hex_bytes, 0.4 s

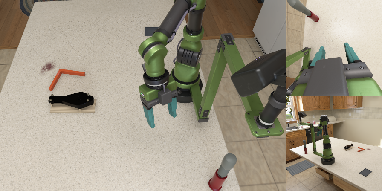R 56 616 429, 15 96 -25, -87 0 -50, 66. Camera 891, 0 77 64, 100 0 0

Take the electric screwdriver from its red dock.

B7E5A39D496B82C3984CF
